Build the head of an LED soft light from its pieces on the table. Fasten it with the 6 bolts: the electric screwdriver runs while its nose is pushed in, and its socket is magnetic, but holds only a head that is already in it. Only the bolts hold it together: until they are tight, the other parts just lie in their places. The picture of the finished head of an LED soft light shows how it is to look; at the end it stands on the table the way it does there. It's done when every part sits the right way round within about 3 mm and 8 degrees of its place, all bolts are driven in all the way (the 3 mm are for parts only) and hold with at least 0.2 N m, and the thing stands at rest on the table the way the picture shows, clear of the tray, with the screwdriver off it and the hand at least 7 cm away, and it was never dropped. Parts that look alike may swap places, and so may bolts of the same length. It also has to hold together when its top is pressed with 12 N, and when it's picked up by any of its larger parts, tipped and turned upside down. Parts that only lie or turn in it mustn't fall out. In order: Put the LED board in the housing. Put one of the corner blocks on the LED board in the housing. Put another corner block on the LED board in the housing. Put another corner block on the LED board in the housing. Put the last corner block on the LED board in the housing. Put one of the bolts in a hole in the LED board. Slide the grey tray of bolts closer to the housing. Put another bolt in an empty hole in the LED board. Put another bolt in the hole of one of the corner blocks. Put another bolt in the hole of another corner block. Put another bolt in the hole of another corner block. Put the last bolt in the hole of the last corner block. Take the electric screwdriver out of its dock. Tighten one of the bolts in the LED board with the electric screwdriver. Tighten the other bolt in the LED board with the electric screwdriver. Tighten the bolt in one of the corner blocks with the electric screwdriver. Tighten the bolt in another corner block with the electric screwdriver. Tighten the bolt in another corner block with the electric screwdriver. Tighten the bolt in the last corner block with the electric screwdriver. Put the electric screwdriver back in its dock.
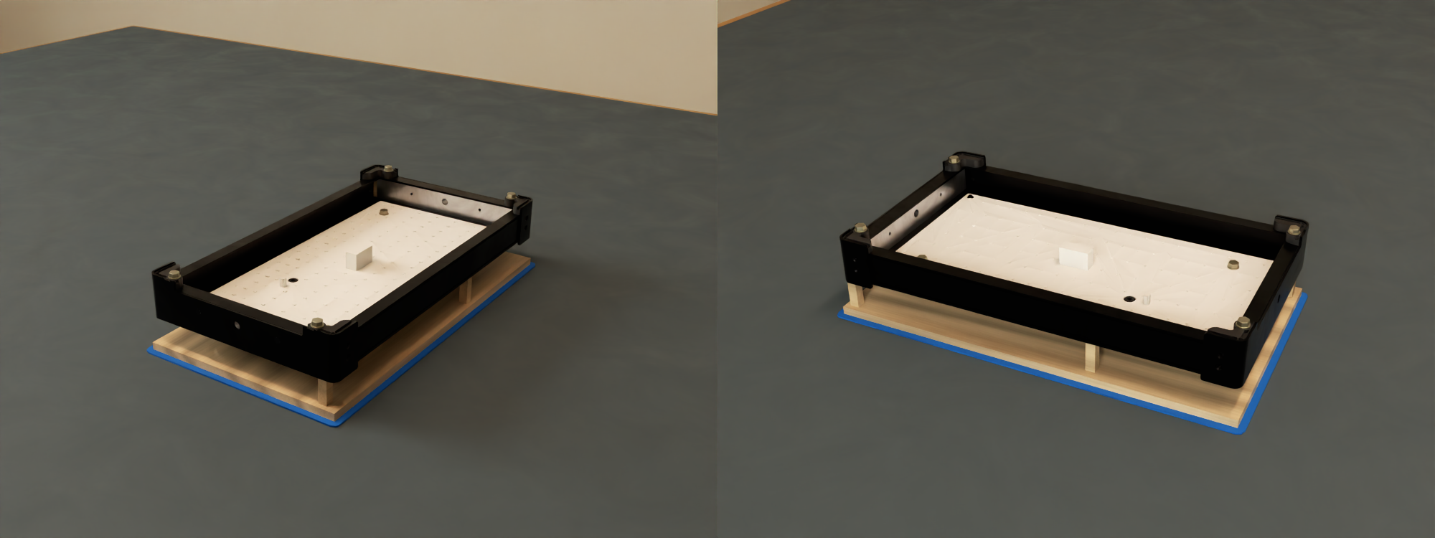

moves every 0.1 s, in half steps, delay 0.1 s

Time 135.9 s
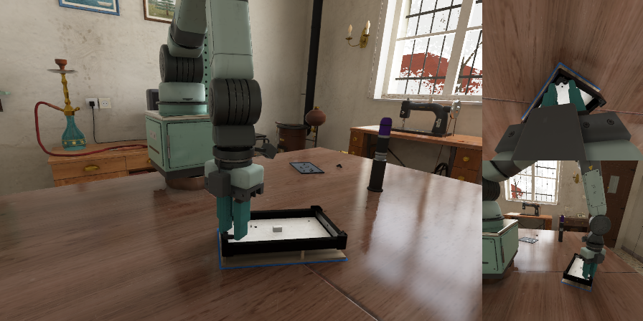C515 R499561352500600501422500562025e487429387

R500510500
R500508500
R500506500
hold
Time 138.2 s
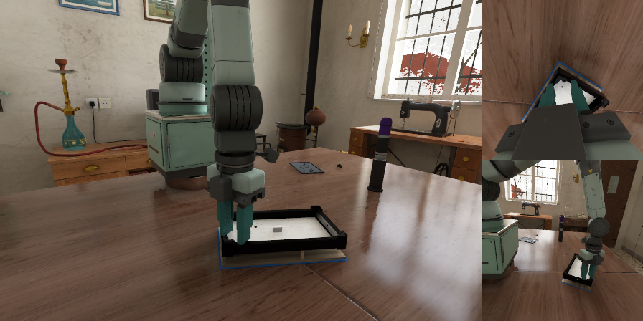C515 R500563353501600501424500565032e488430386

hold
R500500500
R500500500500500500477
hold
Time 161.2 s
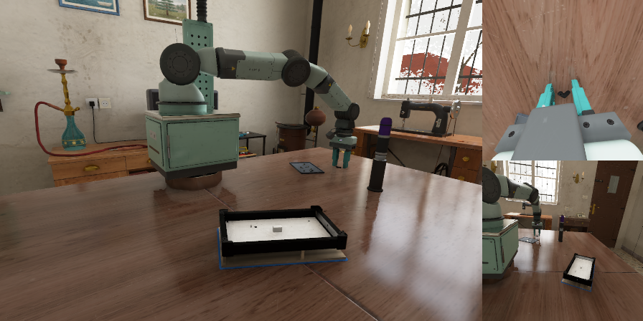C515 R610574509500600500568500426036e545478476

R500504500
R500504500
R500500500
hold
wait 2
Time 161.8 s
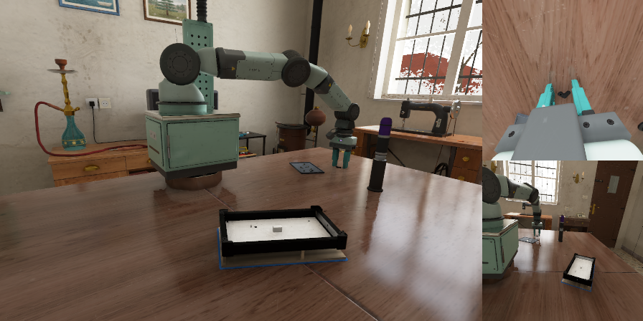C515 R610574509500600500568500426036e545478476

hold
hold
R500500500500500500497
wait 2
R500500500500500500497
hold
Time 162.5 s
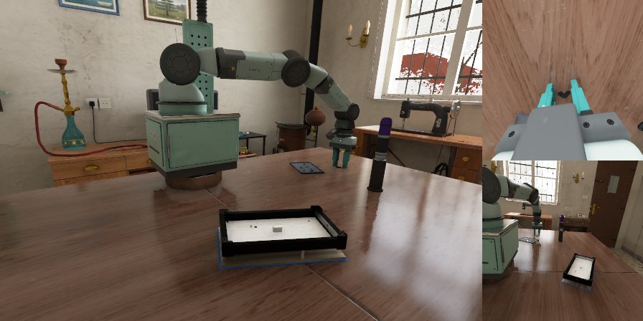C515 R610574509500600500568500426030e545478476

R500500500500500500497
hold
R500500500500500500497
hold
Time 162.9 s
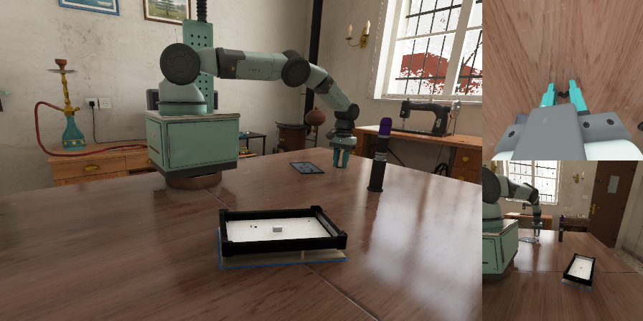C515 R610574509500600500568500426026e545478476

R500500500500500500497
hold
R500500500500500500497
hold
R500500500500500500497
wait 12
R500498500
R500488500
R499476496500502500500
R487464476500514500500
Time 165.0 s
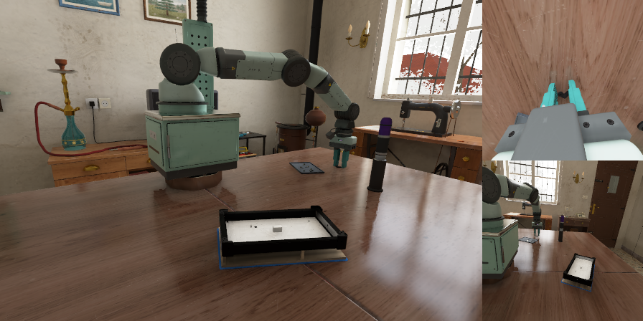C515 R610574509500600500568500426025e545477476

R475460452500528500500
R465462432500546500500
R459470423500560500500
R456476415500566500500
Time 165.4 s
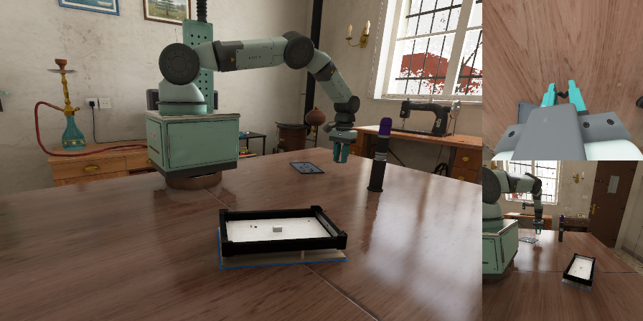C515 R605566500500600500552500415025e545462469

R453480410500566500500
R451482408500566500500
R449484406502564502500
R448486401502564502500
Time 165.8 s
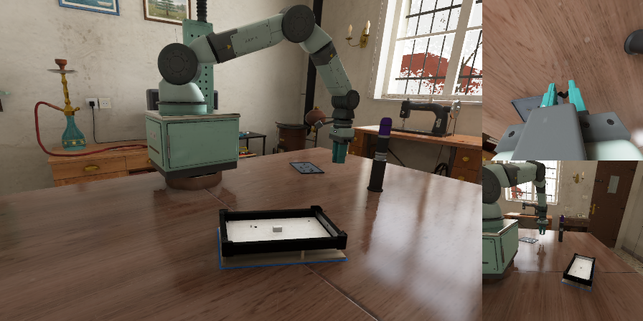C515 R596562481501600500506500400025e541446460

R448488401500564502500
R447490403500562500500
R448490399500564500500
R449492404500562500500
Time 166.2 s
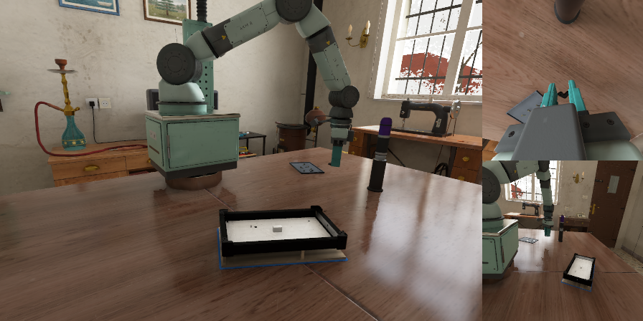C515 R585559460500600500460500408025e536436451

R450494402500562502500
R449496404500560502500
R448496401500560502500
R448496401500562500500
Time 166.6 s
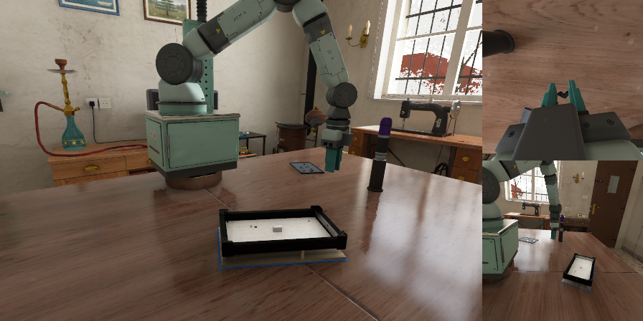C515 R575558439500600500424500435025e531430442

R449498404498562500500
R448498401498564500500
R447498403500562502500
R448500401500564502500
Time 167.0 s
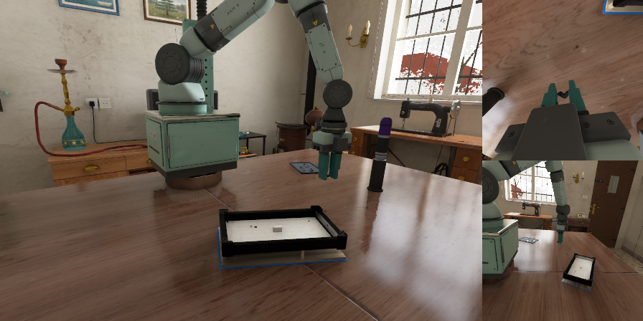C515 R564557419500600500403500476025e527427432

R449502404500566500500
R449502406500566500500
R451502410500564500500
R454504414498564500500
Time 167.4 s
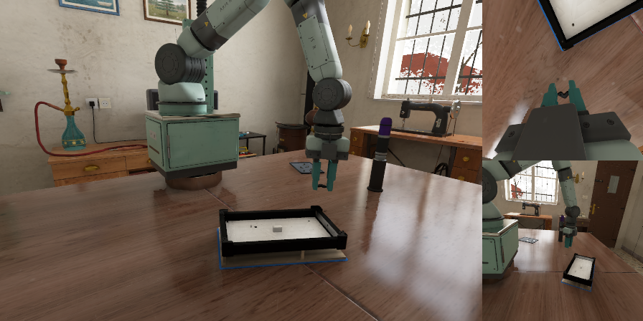C515 R553557398500600500403500523025e522427422

R459506423498560500500
R470506443500540500500
R480506461500520500500
R490510482500506500500
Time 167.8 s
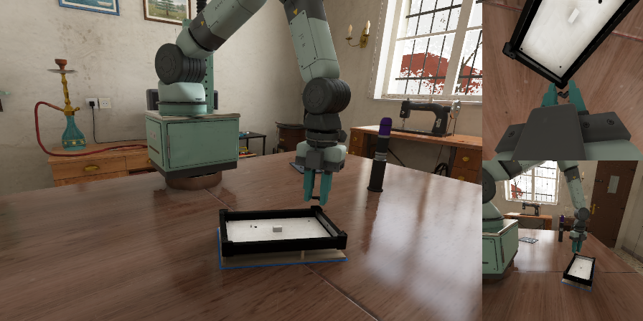C515 R545558382500600500420500560025e519429414

R495512493
R500508500
hold
hold
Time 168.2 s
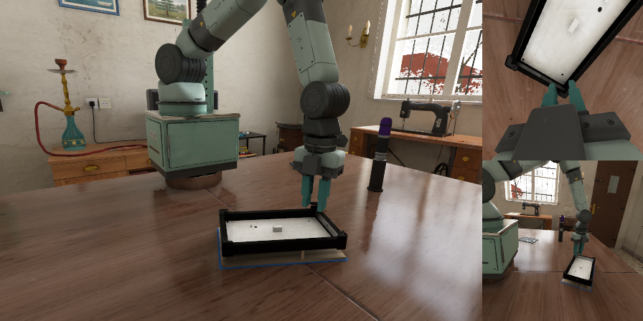C515 R543560380500600500422500562025e519431412

hold
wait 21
R500504498
R500508498
R500510498
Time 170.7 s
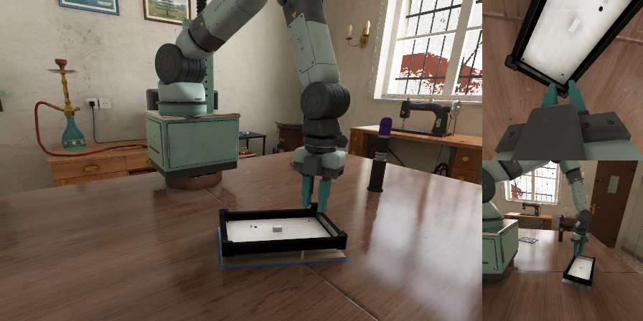C515 R544561379500600500421500562025e519431412

R500508500
R500508500
R500508500
hold
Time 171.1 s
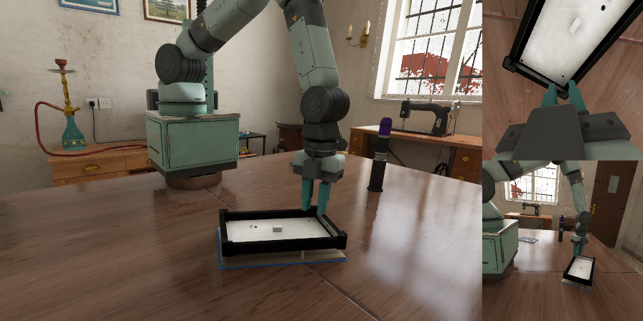C515 R544563379500600500421500562025e520432411

R500502500
R500502500
R500504500
R500500500
hold
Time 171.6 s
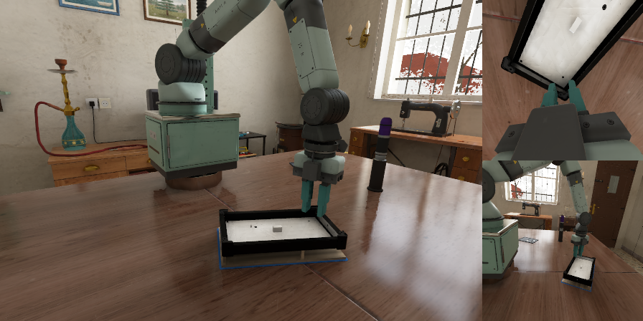C515 R543563379500600500421500562025e520433411

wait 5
R500500500500500500507
hold
hold
hold
hold
R496498497500504500500
R495498493500506500500
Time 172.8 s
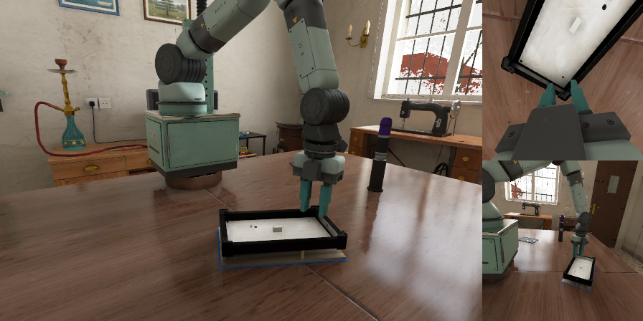C515 R543563379500600500421500562032e520433411

R493498491500508500500
R493498491500508500500
R495498495
hold
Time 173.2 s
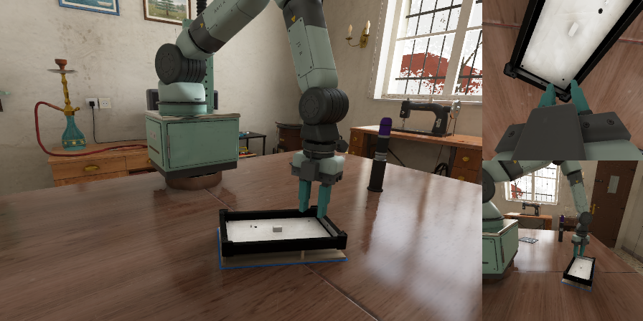C515 R542563378500600500425500566032e519433410

hold
R500500500500500500477
hold
hold
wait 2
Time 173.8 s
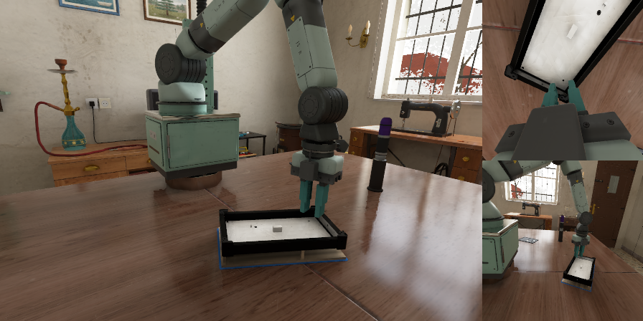C515 R542563378500600500425500566017e519432410

hold
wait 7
R502500502
R503500505
R505500507
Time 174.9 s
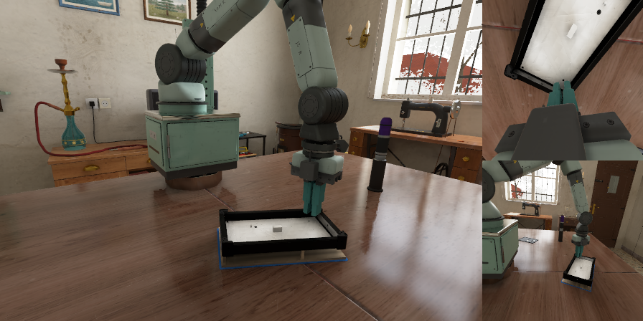C515 R542563378500600500425500566008e519432410

R505500507
R507500507
R507500507
hold
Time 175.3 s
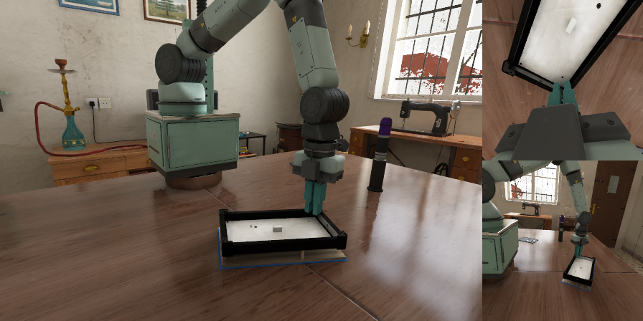C515 R543563379500600500425500566008e520432411

R500500500
hold
hold
hold
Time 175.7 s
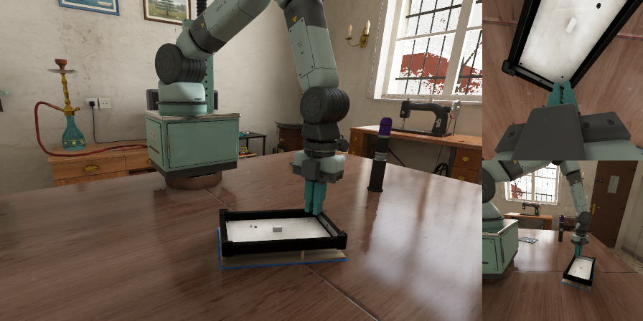C515 R543563379500600500425500566008e520432411

hold
hold
hold
R499498496
R497496493500500500536
